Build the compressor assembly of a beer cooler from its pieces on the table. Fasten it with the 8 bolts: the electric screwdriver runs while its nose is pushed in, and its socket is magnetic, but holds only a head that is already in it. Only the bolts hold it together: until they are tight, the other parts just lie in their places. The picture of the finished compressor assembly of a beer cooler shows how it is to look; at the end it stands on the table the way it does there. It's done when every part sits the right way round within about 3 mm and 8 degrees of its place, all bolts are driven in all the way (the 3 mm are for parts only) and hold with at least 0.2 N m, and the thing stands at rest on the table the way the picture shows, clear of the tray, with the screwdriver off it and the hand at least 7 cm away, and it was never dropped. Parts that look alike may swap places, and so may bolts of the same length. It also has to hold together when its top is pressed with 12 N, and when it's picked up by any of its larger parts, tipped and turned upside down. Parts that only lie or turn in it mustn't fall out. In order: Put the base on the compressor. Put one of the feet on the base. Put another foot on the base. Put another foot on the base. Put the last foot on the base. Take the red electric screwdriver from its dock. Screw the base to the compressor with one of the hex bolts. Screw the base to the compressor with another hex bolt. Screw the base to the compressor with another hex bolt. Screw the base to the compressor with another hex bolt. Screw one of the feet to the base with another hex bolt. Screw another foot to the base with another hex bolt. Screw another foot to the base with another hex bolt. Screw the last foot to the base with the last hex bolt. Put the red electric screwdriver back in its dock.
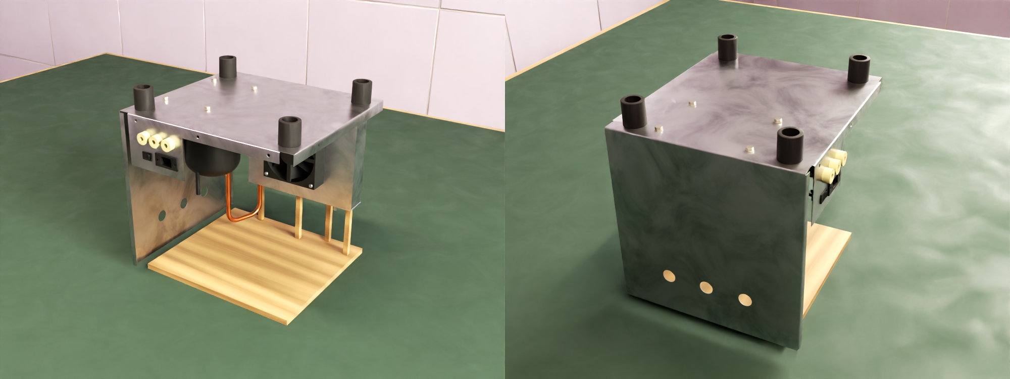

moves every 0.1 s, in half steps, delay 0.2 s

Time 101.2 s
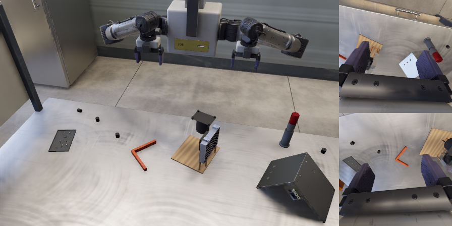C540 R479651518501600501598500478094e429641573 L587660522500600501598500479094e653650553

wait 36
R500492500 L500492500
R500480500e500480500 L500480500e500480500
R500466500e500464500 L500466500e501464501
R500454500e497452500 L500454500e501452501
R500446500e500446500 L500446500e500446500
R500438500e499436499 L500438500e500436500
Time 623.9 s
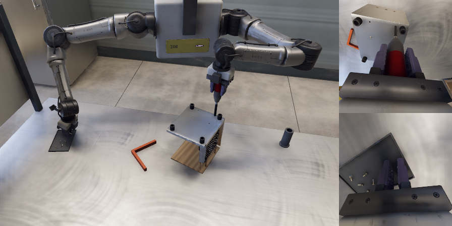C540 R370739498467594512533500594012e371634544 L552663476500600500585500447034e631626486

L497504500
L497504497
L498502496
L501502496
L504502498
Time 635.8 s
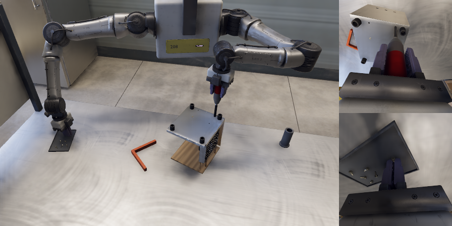C540 R372740494508600497533500594002e371631547 L552665476500600501585501447034e632627486

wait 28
R500500500 L500508500
R503486500501500501500 L500500500
R508468497504504501500 L500490500
R522464488511512500500 L500474500
R540472480518522498500 L499456499
R556480472523526499500 L481450482
R560482471524526500500 L456460462
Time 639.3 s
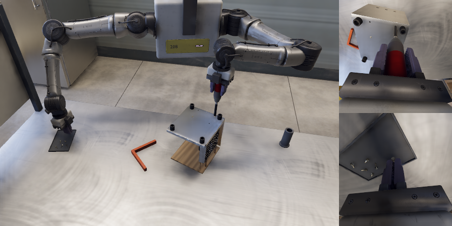C540 R375734493508600502539495592002e370629548 L551661476500600500585500447034e632626486

R555482470526526502500 L433474446
R553482472524528500500 L423486439
R557482474524528500500e511520459 L418494438
R560482474524528500500 L420494439
R558480472524526500500 L420492439
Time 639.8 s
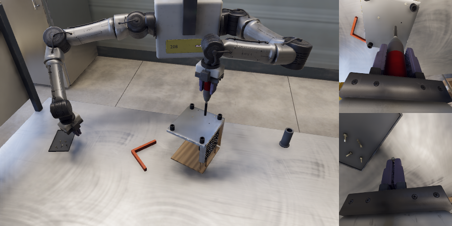C540 R390729485511597521561477576002e372635541 L537654464500600501585500447034e618621479

R558480475525526499500 L421492438
R557480474525528499500 L420492437
R558482472524528500500 L418490435
R560482471524528500500 L418490435
R558480472524526500500 L418492438
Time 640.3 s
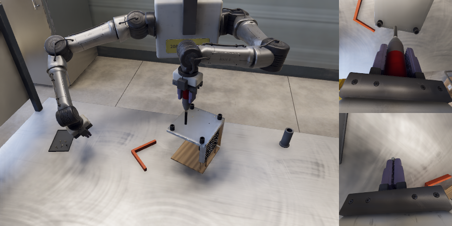C540 R406724478519590539577462551002e376641529 L515652449500600501585501447034e595619472

R557480471523526499500 L424494444
R557482471523528499500 L436494449
R557484471524528500500 L453496462
R558482472524526500500 L472498477
R560480471524526500500e528510458 L488500489
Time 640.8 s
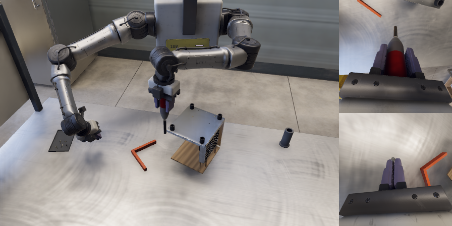C540 R421719470531580551586453521002e382646518 L496650434500600501585501447034e568617472

R558480469524528500500
R557480468524528500500
R560480468524528498500
R560480468524528498500
R558480469524528500500
